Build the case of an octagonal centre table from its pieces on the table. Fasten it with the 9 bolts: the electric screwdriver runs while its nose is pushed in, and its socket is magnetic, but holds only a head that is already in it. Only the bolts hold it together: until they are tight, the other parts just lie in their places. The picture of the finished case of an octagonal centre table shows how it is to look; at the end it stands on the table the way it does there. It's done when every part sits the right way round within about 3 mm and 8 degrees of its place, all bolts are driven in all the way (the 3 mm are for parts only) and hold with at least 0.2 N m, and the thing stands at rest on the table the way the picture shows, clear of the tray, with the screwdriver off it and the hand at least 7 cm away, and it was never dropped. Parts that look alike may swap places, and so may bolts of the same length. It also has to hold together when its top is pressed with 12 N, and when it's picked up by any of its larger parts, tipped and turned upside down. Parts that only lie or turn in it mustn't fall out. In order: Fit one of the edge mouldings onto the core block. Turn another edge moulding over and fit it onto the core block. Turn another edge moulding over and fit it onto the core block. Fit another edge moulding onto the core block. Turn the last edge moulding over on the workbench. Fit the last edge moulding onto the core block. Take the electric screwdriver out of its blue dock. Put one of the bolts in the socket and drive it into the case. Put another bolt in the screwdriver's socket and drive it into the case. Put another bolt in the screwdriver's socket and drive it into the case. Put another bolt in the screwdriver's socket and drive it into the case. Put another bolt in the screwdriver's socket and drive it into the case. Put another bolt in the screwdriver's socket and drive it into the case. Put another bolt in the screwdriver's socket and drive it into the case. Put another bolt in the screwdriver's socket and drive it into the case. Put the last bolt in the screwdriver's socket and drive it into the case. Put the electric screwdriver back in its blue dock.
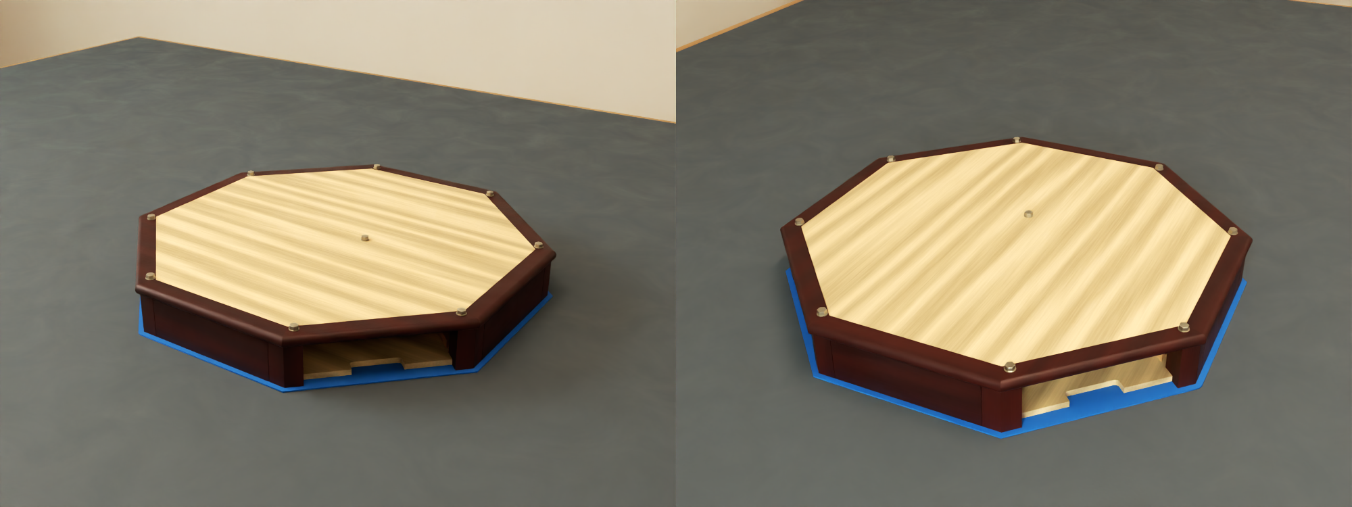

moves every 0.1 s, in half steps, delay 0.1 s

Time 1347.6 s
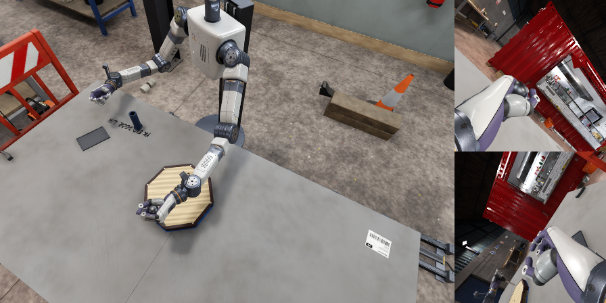C557 R352717458554479418417500445006t518532606i518562608m506543574r490540566l479539559e403743569 L425703312400496493492514599000t536437602i520464571m506466570r491470566l479471565e507721414

hold
hold
Ll498488482
hold
Li501492486r498489489
hold
hold
Ll499488482
Lr499488489
Lm500489486
hold
hold
hold
hold
Ll500488481
hold
hold
hold
hold
Li501492485
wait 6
Ll499488482
hold
hold
hold
hold
L503498499
L504496498
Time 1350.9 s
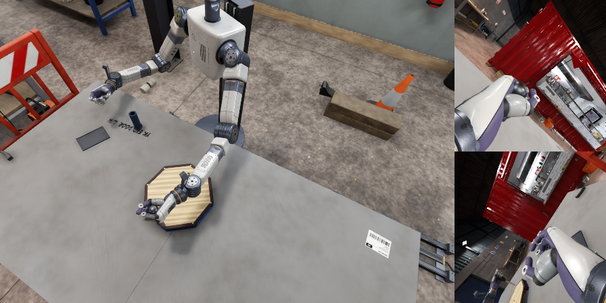C557 R352717458554479418417500445006t518532606i518562608m506543574r490540566l479539559e403743569 L425703312400496493492514599000t536437602i520464571m506466570r491470566l479471565e507721414

L505496496
L503498495
L502500497
L500502500
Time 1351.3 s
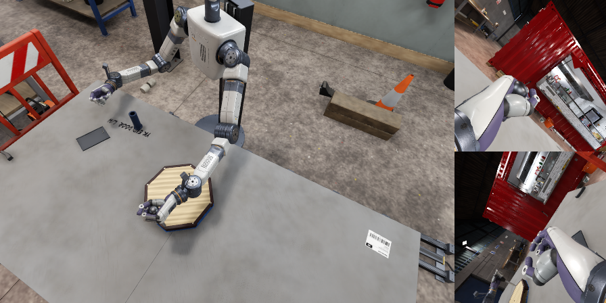C557 R352717458554479418417500445006t518532606i518562608m506543574r490540566l479539559e403743569 L426703312400495493492514599000t536437602i520464571m506466571r491470566l479471565e507721414

hold
Ll498488481
hold
hold
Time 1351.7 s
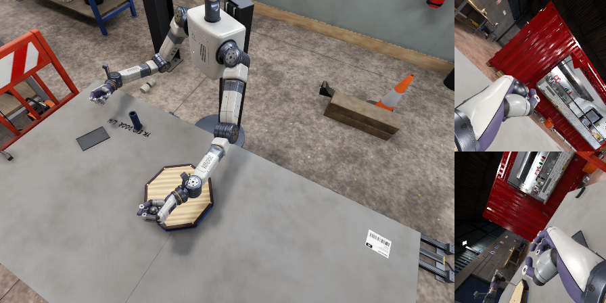C557 R352717458554479418417500445006t518532606i518562608m506543574r490540566l479539559e403743569 L426703312400496493492514599000t536437602i520464571m506466571r491470566l478472565e507720414

hold
hold
Lm499490485
Ll499488482
hold
hold
hold
hold
hold
hold
Ll500488481
hold
Lm500489485
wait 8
Lr498488490
hold
Ll499488482
hold
hold
hold
hold
hold
hold
hold
Lr499488489
hold
hold
hold
hold
hold
Ll498488481
hold
hold
hold
Lm500489486
Ll499488482
hold
Lr498489489
hold
hold
hold
hold
Ll500488481
hold
L498500499
L498496499r499488489
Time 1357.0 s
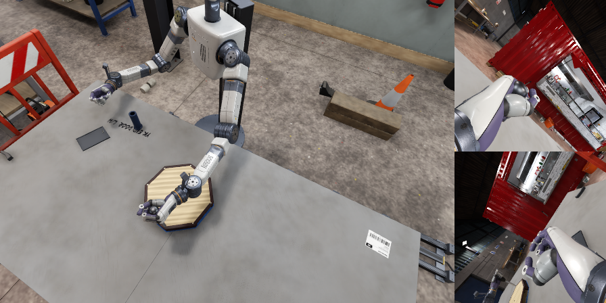C557 R352717458554479418417500445006t518532606i518562608m506543574r490540566l479539559e403743569 L426703312400496493492514599000t536437602i520464571m506466570r491470566l479471565e507720414

hold
L498496499
L497500501
L497502501
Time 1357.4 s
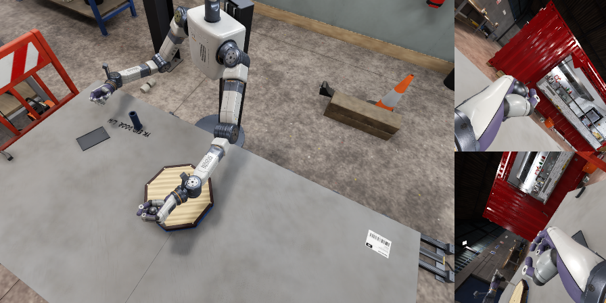C557 R352717458554479418417500445006t518532606i518562608m506543574r490540566l479539559e403743569 L425703311400496493492514599000t536437602i520464571m506466571r491470566l479471565e507720413

L498504499m500490485
hold
Ll499488482
L500504500
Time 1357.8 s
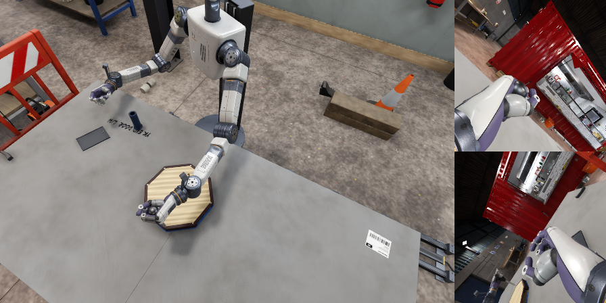C557 R352717458554479418417500445006t518532606i518562608m506543574r490540566l479539559e403743569 L425703311400496493492514599000t536437602i520464571m506466570r491470566l479471565e506720413

hold
hold
hold
hold
hold
hold
hold
Li502492486
hold
hold
hold
Ll498488482
hold
Li501492486
Ll499488482
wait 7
Lr498488490
hold
Li501492485
hold
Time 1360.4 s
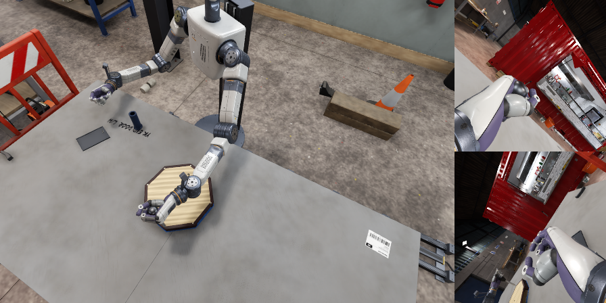C557 R352717458554479418417500445006t518532606i518562608m506543574r490540566l479539559e403743569 L425703311400496493492514599000t536437602i520464571m506466570r491470566l479472565e506720413

hold
Lm499489486l500488482
hold
hold
Lr498489489
Ll499488482
hold
hold
hold
hold
Lm500490485
Lr499488489
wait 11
Ll498488482
hold
hold
Ll499488482
L500500500
L499496502m500490485
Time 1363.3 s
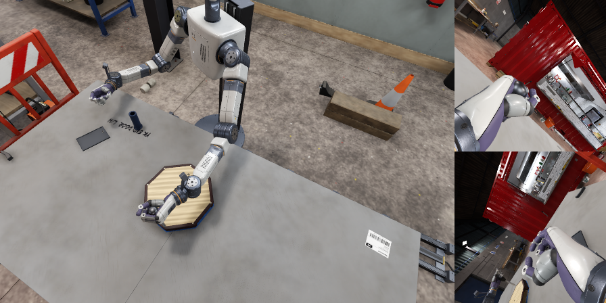C557 R352717458554479418417500445006t518532606i518562608m506543574r490540566l479539559e403743569 L425703311400496493492514599000t536437602i520464571m505466571r491470566l478472565e506720413

hold
L498496503
L499500502
L499502502
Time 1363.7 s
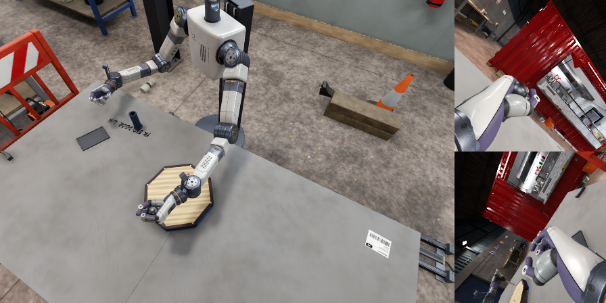C557 R352717458554479418417500445006t518532606i518562608m506543574r490540566l479539559e403743569 L425703311400496493492514599000t536437602i520464571m505466570r491470566l478471565e507720413

hold
hold
L500504500
hold
hold
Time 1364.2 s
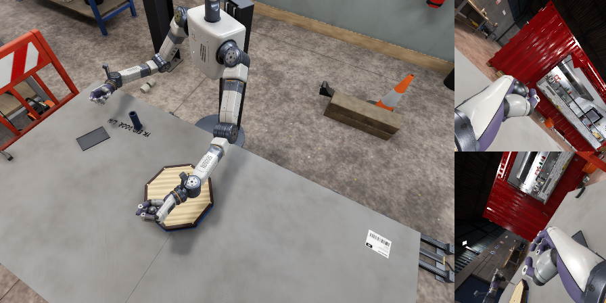C557 R352717458554479418416500445006t518532606i518562608m506543574r490540566l479539559e403743569 L425703312400496493492514599000t536437602i520464571m505466570r491470566l478471565e506720414

hold
Ll500488482
hold
hold
hold
hold
hold
Lr498489489
Ll499488482
hold
hold
hold
hold
hold
hold
hold
Lr499488489
hold
hold
hold
hold
hold
Ll498488482
hold
hold
Ll499488482
hold
hold
hold
hold
hold
hold
hold
Li500492485
hold
hold
Li501492485
hold
Ll500488482
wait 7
Ll499488482
hold
Li502492485
hold
hold
Lr498488489
hold
hold
L500502500i501492485
L500500500
L500498500
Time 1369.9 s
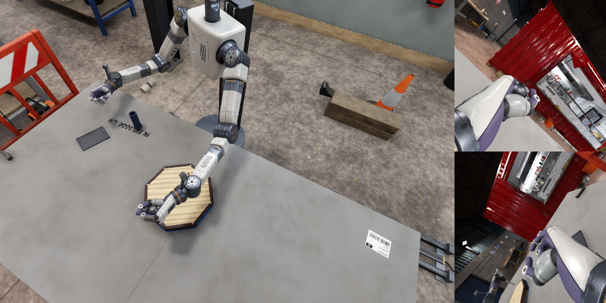C557 R352717458554479418417500445006t518532606i518562608m506543574r490540566l479539559e403743569 L425703312400496493492514599000t536437602i520464571m506466570r491470566l479471565e506720414

L500494500
Lm500489486
hold
hold
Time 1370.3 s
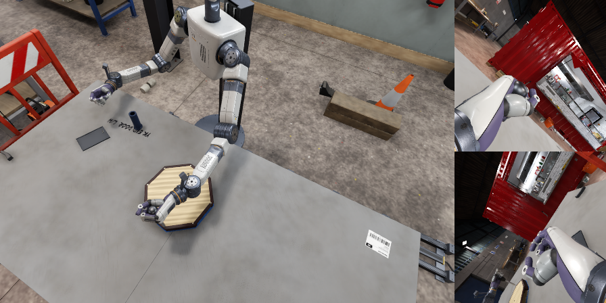C557 R352717458554479418417500445006t518532606i518562608m506543574r490540566l479539559e403743569 L425703312400496493492514599000t536437602i520464571m506466570r491470566l479471565e506720414

Ll498488482
hold
hold
Ll499488482
hold
Lr499488490
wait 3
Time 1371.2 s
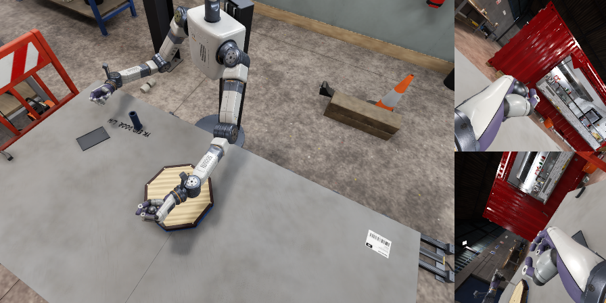C557 R352717458554479418417500445006t518532606i518562608m506543574r490540566l479539559e403743569 L425703312400495493492514599000t536437602i520464571m506466571r491470566l478471565e506720414

hold
hold
hold
hold
Lm499490485l500488482
Lr498489489
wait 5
Lm500490485
hold
hold
hold
hold
Lr499488489l499488482
hold
hold
hold
hold
Lm500490485
hold
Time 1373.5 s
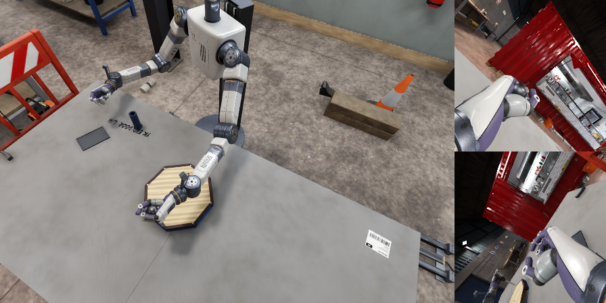C557 R352717458554479418417500445006t518532606i518562608m506543574r490540566l479539559e403743569 L425703312400495493492514599000t536437602i520464571m505466571r491470566l479471565e506720414

hold
Li501492486
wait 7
Ll498488482
hold
hold
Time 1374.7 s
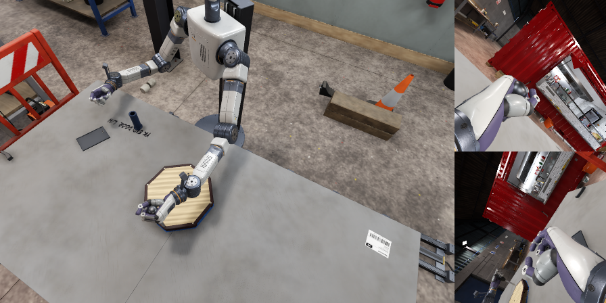C557 R352717458554479418417500445006t518532606i518562608m506543574r490540566l479539559e403743569 L425703312400495493492514599000t536437602i520464571m505466570r491470566l478472565e506720414

hold
hold
Ll499488482
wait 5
Ll500488481
hold
hold
hold
hold
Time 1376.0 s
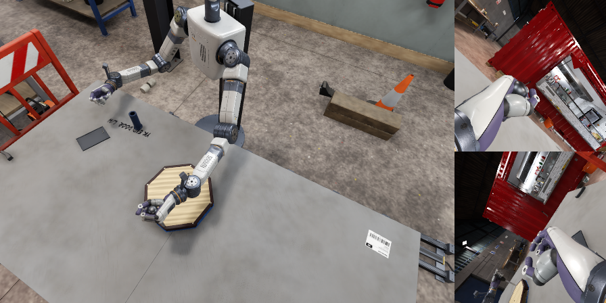C557 R352717458554479418417500445006t518532606i518562608m506543574r490540566l479539559e403743569 L425703312400495493492514599000t536437602i520464571m505466570r491470566l479471565e506720414

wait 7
Ll499488482
hold
hold
hold
hold
hold
Lr498489489
hold
hold
L502498501
L503500502
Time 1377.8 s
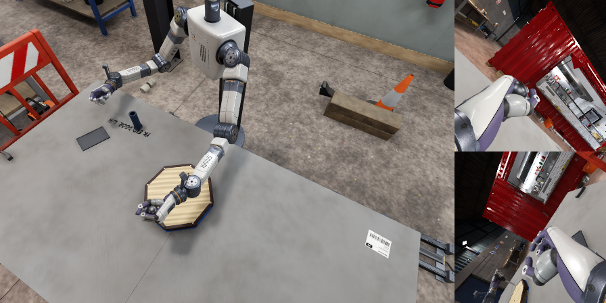C557 R352717458554479418417500445006t518532606i518562608m506543574r490540566l479539559e403743569 L425703312400495493492514599000t536437602i520464571m505466570r491470566l479471565e506720414

hold
L502502501
L500502500
L500504500
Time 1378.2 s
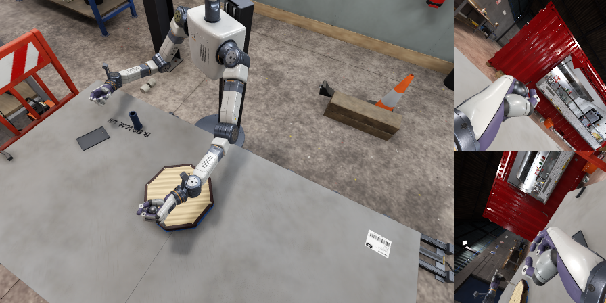C557 R352717458554479418417500445006t518532606i518562608m506543574r490540566l479539559e403743569 L425703312400495493492514599000t536437602i520464571m505466570r491470566l479471565e507721414

Lr499488489
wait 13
Ll498488482
hold
hold
hold
Ll499488482
hold
hold
Ll500488482
hold
hold
Ll499488481
hold
hold
hold
hold
hold
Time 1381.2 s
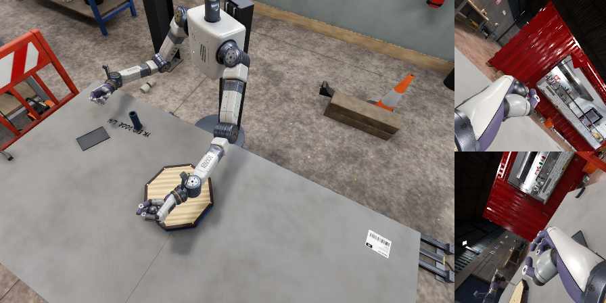C557 R352717458554479418417500445006t518532606i518562608m506543574r490540566l479539559e403743569 L425703312400496493492514599000t536437602i520464571m505466570r491470566l479471565e506721414

Ll499488482
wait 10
Lr498488490
hold
Ll498488482
hold
hold
hold
hold
Ll499488482
hold
hold
Lr499489489
hold
hold
Li502492485
Lm500489486l500488481
hold
hold
L500500500
L500496500
hold
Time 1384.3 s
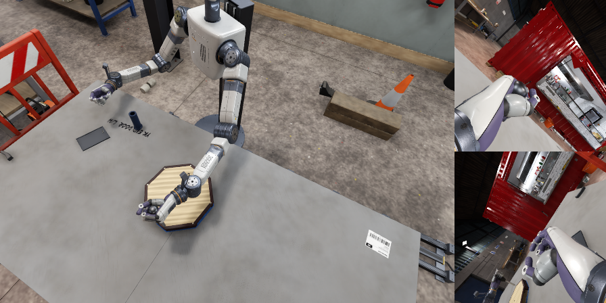C557 R352717458554479418417500445006t518532606i518562608m506543574r490540566l479539559e403743569 L425703312400496493492514599000t536437602i520464570m506466571r491470566l479471565e506721414

L497496501i501492486
L497498501
L497500501
L500500500l499488481
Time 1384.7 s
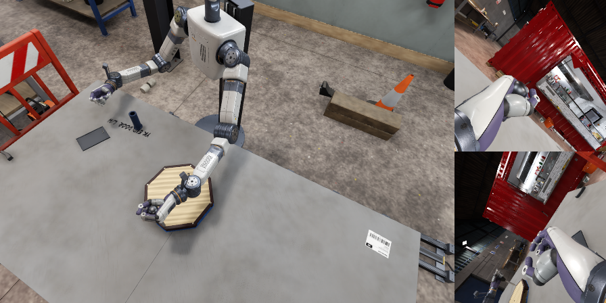C557 R352717458554479418417500445006t518532606i518562608m506543574r490540566l479539559e403743569 L425703312400495493492514599000t536437602i520464571m506466571r491470566l479471565e506721414

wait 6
Lm500490485
Lr498488489
hold
hold
hold
hold
L500500500
L502502501l498488482
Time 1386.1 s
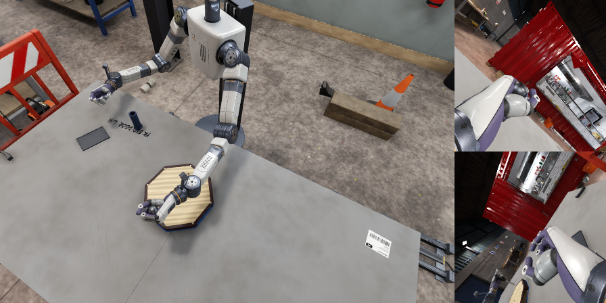C557 R352717458554479418417500445006t518532606i518562608m506543574r490540566l479539559e403743569 L425704312400495493492514599000t536437602i520464571m506466570r491470566l479471565e506721414

L502506501i501492485
L502506501
L502506501
Ll499488482
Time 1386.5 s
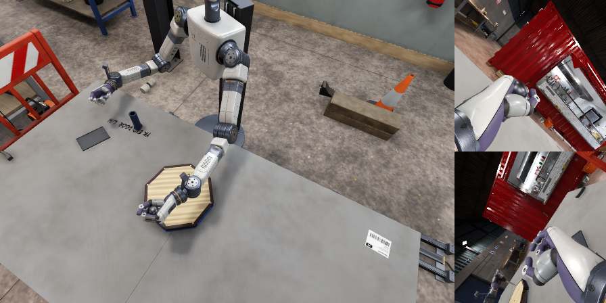C557 R352717458554479418417500445006t518532606i518562608m506543574r490540566l479539559e403743569 L425705312400495493492514599000t536437602i520464571m506466570r491470566l478472565e506721414

L500502500
L498502499
hold
hold
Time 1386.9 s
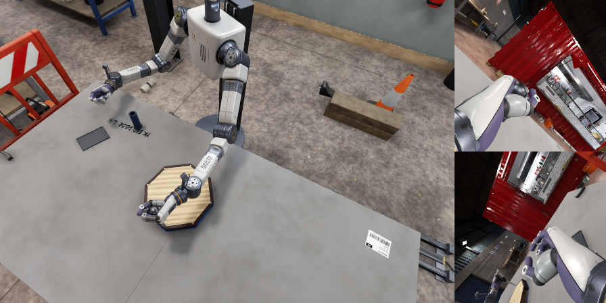C557 R352717458554479418417500445006t518532606i518562608m506543574r490540566l479539559e403743569 L425705312400495493492514599000t536437602i520464570m506466570r491470566l478471565e505721415

hold
hold
Li501492486l500488481
hold
hold
Lr499488489
Lm499490485
hold
hold
hold
hold
hold
hold
hold
L500500500
Ll499488482
Lm500489485
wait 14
L500504500
L500506500
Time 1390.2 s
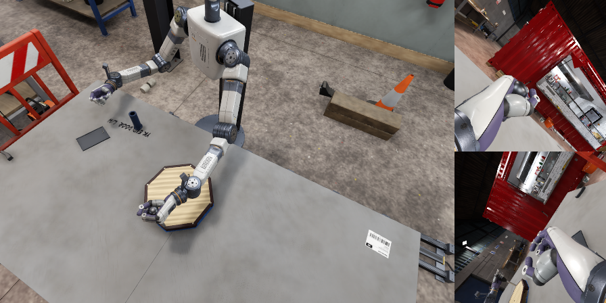C557 R352717458554479418417500445006t518532606i518562608m506543574r490540566l479539559e403743569 L425706312400496493492514599000t536437602i520464571m505466570r491470566l479471565e505721414

L500510500r498488490
L501514498
L501514498
hold
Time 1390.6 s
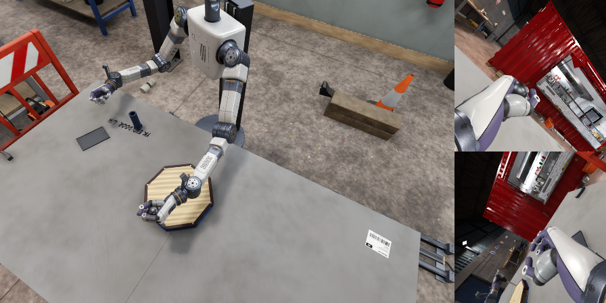C557 R352717458554478418416500445006t518532606i518562608m506543574r490540566l479539559e403743569 L425706312400496493492514599000t536437602i520464571m505466571r491470566l479471565e505721415

hold
L501512498l498488481
hold
hold
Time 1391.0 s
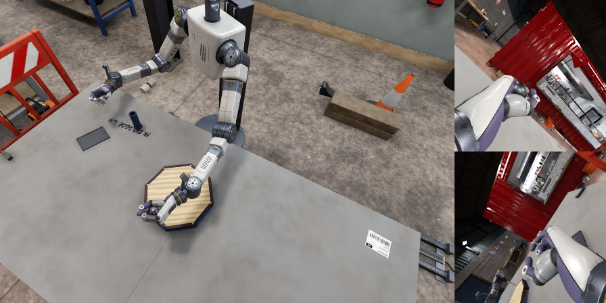C557 R352717458554478418416500445006t518532606i518562608m506543574r490540566l479539559e403743569 L425706312400496493492514599000t536437602i520464571m505466570r491470566l478471565e505721415

L501512498r499489489
Lm500490485l499488482
L500512500
L500512500
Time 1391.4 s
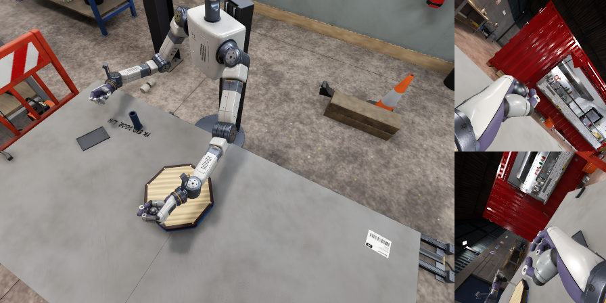C557 R352717458554478418417500445006t518532606i518562608m506543574r490540566l479539559e403743569 L425706312400496493492514599000t536437602i520464571m506466570r491470566l478471565e504721415

hold
L501512498
L501512498l499488481
hold
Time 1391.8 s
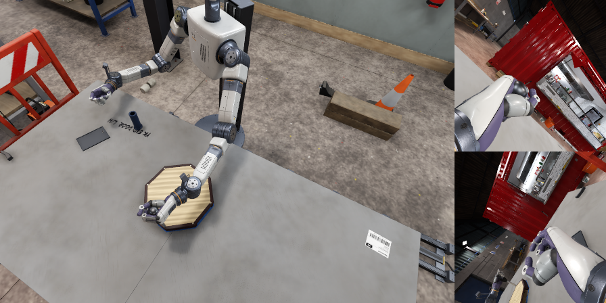C557 R352717458554478418417500445006t518532606i518562608m506543574r490540566l479539559e403743569 L425707312400496493492514599000t536437602i520464571m506466570r491470566l479471565e504722415

L501512498
L501514498
Ll500488481
Ll499488481
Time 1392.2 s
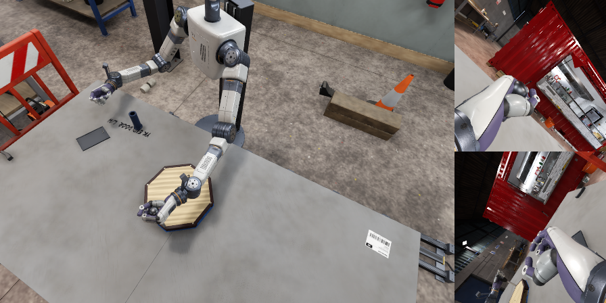C557 R352717458554478418417500445006t518532606i518562608m506543574r490540566l479539559e403743569 L425707312400496493492514599000t536437602i520464571m506466570r491470566l479471565e504721415

L502512501l500488481
Ll499488481
hold
L501514498
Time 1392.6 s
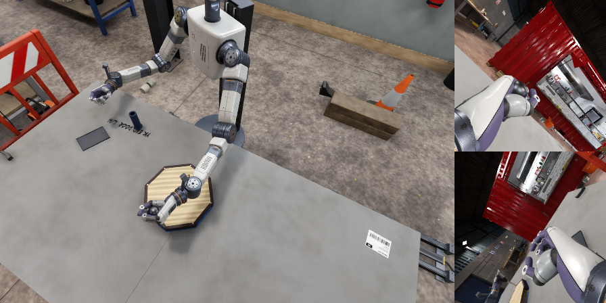C557 R352717458554478418417500445006t518532606i518562608m506543574r490540566l479539559e403743569 L425707312400496493492515599000t536437602i520464571m506466570r491470566l479471565e504722415

L499514497
hold
hold
hold
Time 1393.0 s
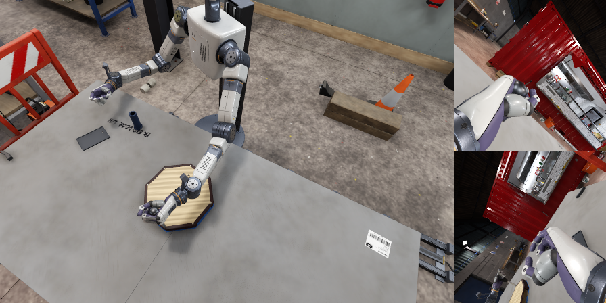C557 R352717458554478418417500445006t518532606i518562608m506543574r490540566l479539559e403743569 L425707312400496493492514599000t536437602i520464571m506466570r491470566l479471565e504722415

hold
Lr498488489
hold
hold
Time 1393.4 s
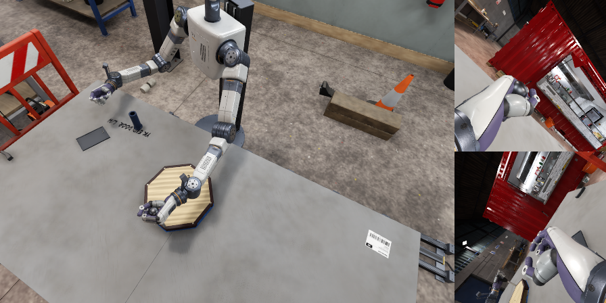C557 R352717458554478418417500445006t518532606i518562608m506543574r490540566l479539559e403743569 L425707312400496493492514599000t536437602i520464571m506466570r491470566l479471565e504722415

hold
hold
hold
hold
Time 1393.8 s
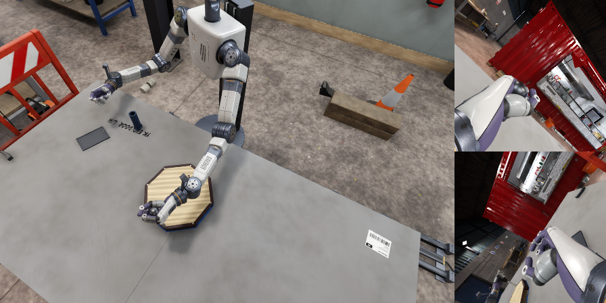C557 R352717458554478418417500445006t518532606i518562608m506543574r490540566l479539559e403743569 L425707312400496493492514599000t536437602i520464571m506466570r491470566l479471565e504722415

hold
hold
hold
hold
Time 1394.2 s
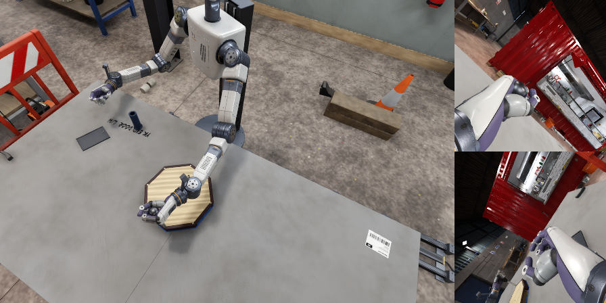C557 R352717458554478418417500445006t518532606i518562608m506543574r490540566l479539559e403743569 L425708312400496493492514599000t536437602i520464571m506466570r491470566l479471565e504722415

hold
hold
hold
hold
